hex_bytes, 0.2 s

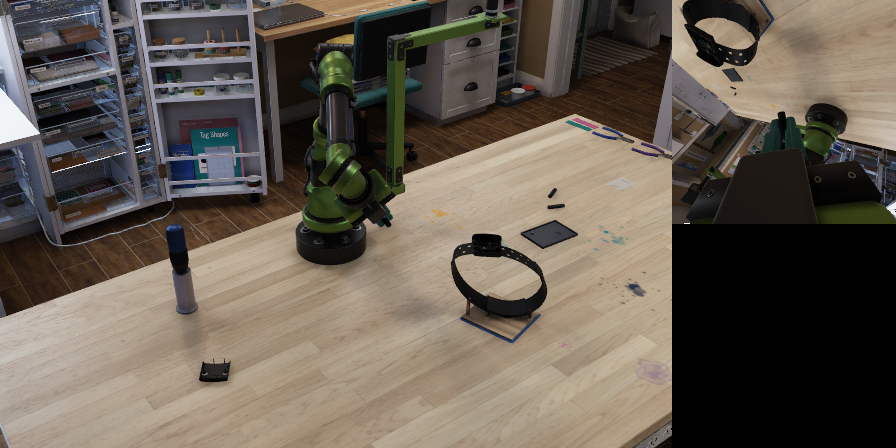R 67 742 1260, 35 73 58, -81 55 -21, 10. Camera 1757, -1 52 86, 100 3 0

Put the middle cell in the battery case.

8AB6B986A7838F18A2EA2
